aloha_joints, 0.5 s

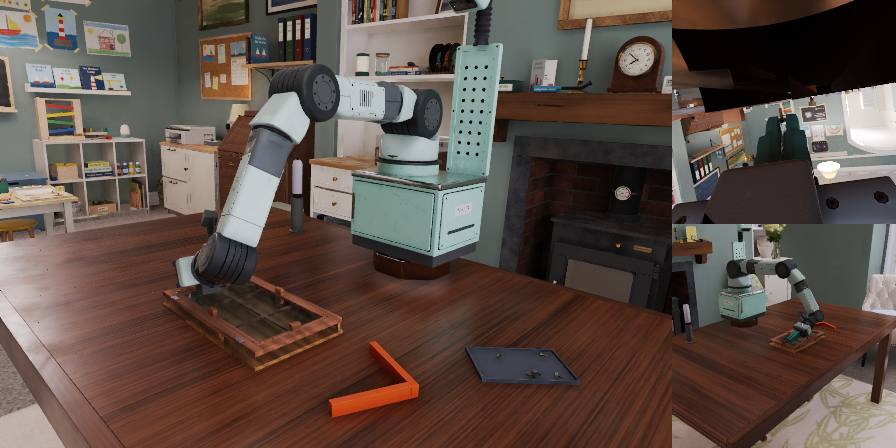R joints -4 79 5 70 -69 81 -29, 522 -165 60, -16 -90 -40, 98 -17 -1, 6. Camera 949 649 395, -70 -67 -25, -70 71 3
[-0.062, 1.386, 0.095, 1.229, -1.199, 1.411, -0.501, 0.06]

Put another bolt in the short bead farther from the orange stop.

[-0.062, 1.396, 0.094, 1.218, -1.199, 1.408, -0.501, 0.00]
